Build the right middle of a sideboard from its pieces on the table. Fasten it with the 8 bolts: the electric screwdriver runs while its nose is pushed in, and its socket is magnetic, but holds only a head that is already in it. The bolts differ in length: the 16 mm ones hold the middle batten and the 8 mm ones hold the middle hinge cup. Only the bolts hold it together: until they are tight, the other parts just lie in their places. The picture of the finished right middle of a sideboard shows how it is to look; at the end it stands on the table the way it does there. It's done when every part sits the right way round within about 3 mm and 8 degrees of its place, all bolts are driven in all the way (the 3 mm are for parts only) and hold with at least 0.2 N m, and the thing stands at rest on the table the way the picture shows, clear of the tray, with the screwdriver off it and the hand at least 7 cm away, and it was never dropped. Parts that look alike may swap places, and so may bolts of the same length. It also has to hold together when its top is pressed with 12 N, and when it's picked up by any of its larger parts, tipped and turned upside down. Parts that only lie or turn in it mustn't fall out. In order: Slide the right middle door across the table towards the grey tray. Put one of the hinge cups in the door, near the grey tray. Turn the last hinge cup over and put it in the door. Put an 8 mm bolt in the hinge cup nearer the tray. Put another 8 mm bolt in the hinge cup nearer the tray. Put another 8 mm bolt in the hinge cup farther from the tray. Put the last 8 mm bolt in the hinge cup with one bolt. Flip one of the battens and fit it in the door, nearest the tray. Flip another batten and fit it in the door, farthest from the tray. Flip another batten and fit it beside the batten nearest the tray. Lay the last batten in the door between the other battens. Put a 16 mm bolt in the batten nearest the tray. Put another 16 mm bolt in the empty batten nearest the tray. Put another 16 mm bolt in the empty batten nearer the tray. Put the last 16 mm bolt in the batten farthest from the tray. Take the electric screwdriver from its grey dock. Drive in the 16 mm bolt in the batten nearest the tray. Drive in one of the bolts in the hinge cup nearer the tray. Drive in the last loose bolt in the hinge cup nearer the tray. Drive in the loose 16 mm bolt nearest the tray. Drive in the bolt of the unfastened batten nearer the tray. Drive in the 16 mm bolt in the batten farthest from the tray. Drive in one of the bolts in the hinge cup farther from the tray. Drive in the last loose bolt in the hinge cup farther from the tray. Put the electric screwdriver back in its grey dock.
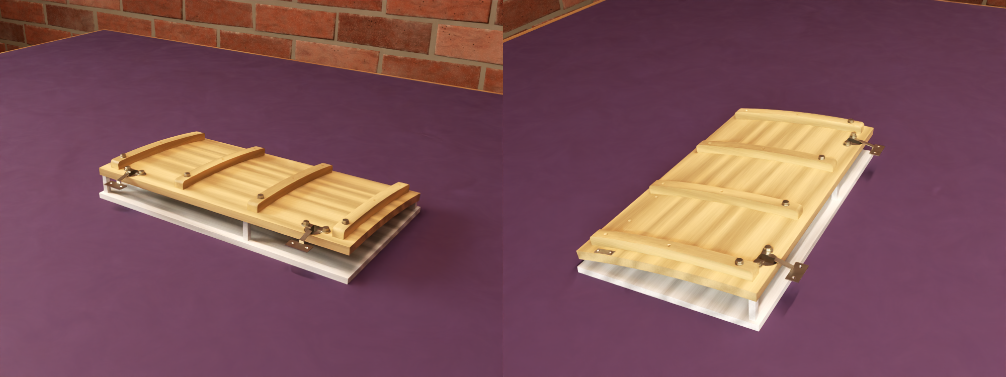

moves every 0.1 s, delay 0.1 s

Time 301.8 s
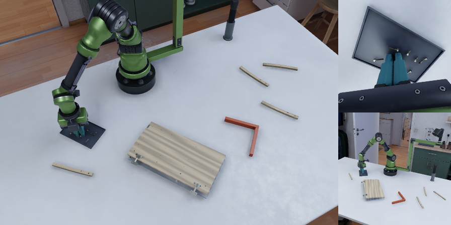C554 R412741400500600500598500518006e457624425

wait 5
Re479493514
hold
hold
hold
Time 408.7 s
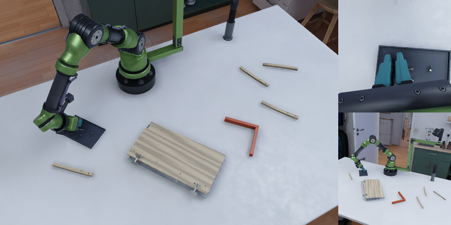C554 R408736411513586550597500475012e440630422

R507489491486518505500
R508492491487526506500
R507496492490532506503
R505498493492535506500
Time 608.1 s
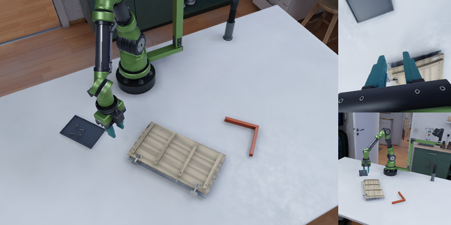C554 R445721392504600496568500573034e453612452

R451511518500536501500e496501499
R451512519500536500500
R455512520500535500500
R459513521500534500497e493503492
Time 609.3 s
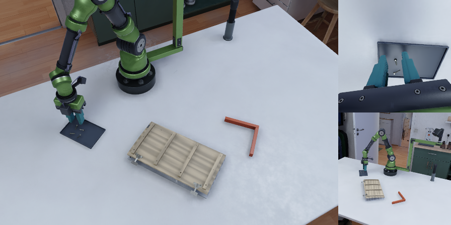C554 R407736412499600495597500476030e445616444

hold
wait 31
R500500500500500500490
R500503499
R501506499500499499481
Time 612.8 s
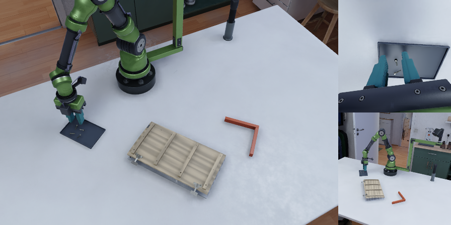C554 R408736412498600495597500476030e444616444

R501509499
R500510499
R500508500
R500505500
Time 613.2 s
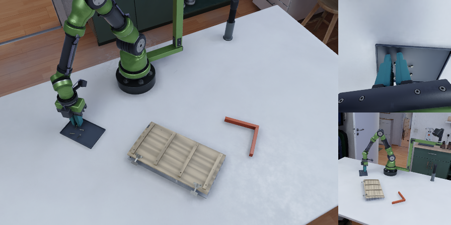C554 R408740412500600495597499477011e442618441

hold
R500501500500500500489
hold
hold
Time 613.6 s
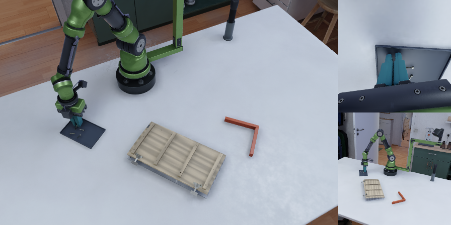C554 R408740412499600495597500477006e442618441

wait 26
R501500500
R501498500e505499499
R503492498502502500500
R507485495505506499500
R514480492509511497500
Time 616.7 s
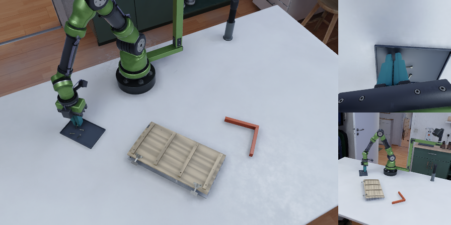C554 R409738411500600497597500474006e446617441

R522477490515516494500
R529477488520520491500
R536481486523523488500
R540484485524525484500
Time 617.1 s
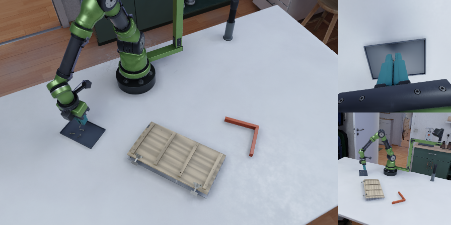C554 R419728406512597520586499450006e451619434

R542486485523526481500
R543487485520526479500
R543488485518526477500
R543489485516526475500
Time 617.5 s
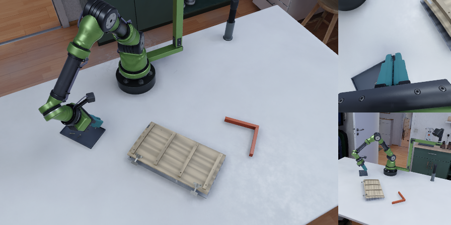C554 R438721400550578538560500420006e448628422

R543490484513526474500
R541492482510525473500
R538496481508524473500
R532500483505521477500
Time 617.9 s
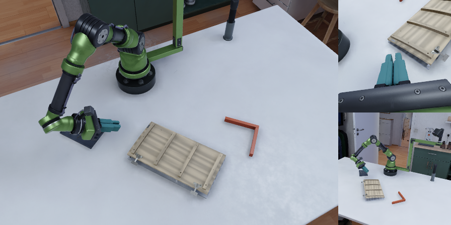C554 R456718392587544523526500403006e441636416

R525503486503517481500
R517505489501512487500
R509505494500507493500
R504504497500503497500
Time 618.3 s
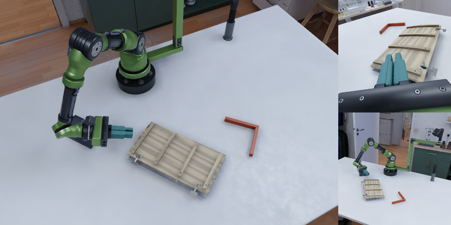C554 R466719386598520504504500400006e438641412

hold
hold
hold
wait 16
R500501498
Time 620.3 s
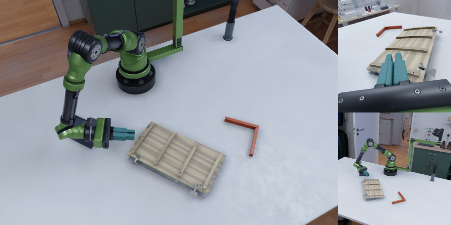C554 R467720386598518502502500400006e438642412

R500501494
R501501489
R501502484500500499500
R501503484
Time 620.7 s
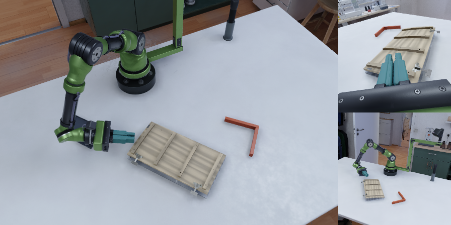C554 R467720381598518503503500400006e438644410

R500504486
R500504491
R500504497
R500503499
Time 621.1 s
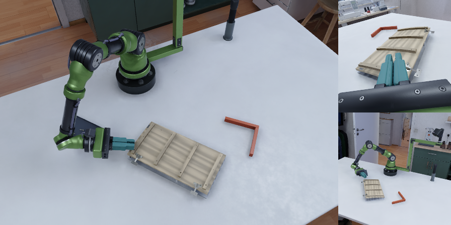C554 R467722377598517502502500400006e438647408

hold
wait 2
Re495499503
hold
hold
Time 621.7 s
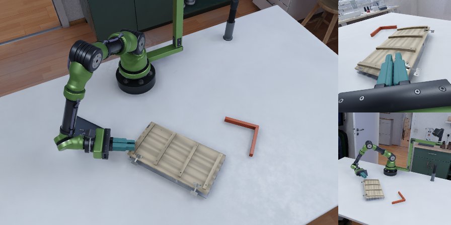C554 R467722377598517502502500400006e436647409

R500501500
hold
R500502500
R500503500
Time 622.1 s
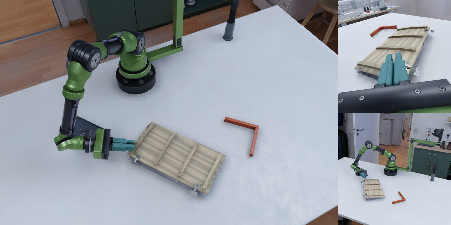C554 R467723377598517502502500400006e436647408

R500503500
hold
hold
hold
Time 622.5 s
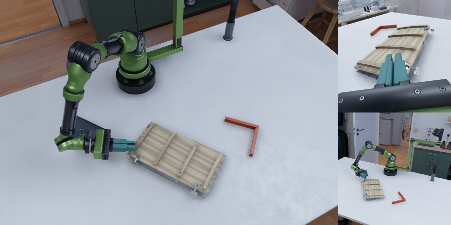C554 R467724377598517502502500400006e436648408

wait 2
R500501500
R500502500
R500504500
R500505500
R500504500
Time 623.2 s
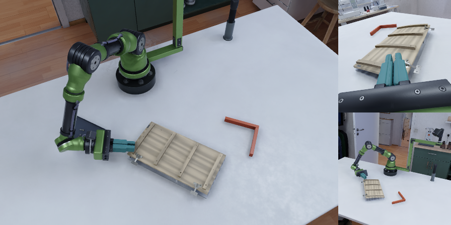C554 R467725377598517502502500400006e436649408

R500502500
R501501500
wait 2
R501501499
R500501499
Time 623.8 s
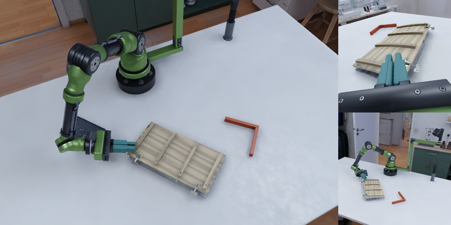C554 R467726377599517502502500400006e436649407

hold
R499501501
hold
R500501501
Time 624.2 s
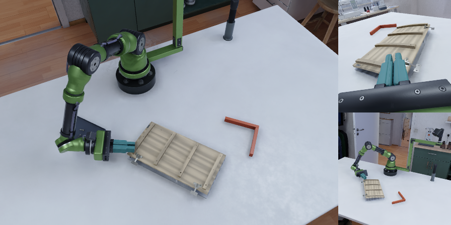C554 R467726377599517502502499400006e436650407

R501501501
hold
R500501500
hold
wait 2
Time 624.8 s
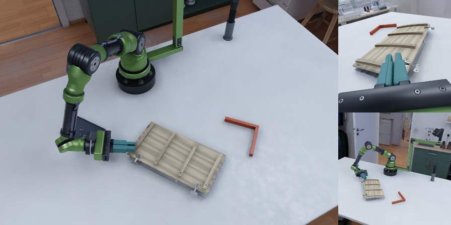C554 R467726377599517502502500400006e436650407

hold
hold
hold
R500501500500500501514
R500501500500500501505
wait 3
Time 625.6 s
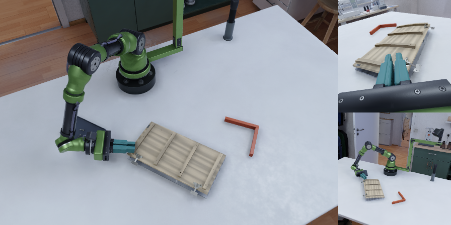C554 R467726377598518502502500400011e436649407

hold
R500499500
R500496500
R500493500500500500515
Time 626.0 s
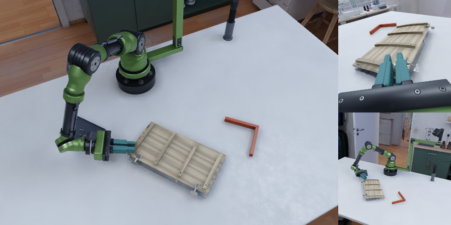C554 R467725377598518502502500400011e436649408

R500492500
R500494501
R500496500
R500499500
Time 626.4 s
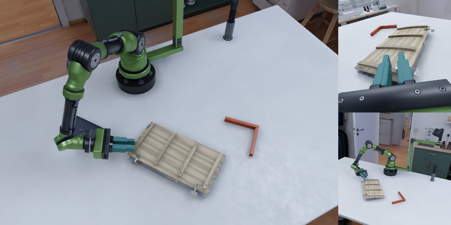C554 R467722377598518502502500400026e437647409

R500500500
hold
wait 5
Re476499512
hold
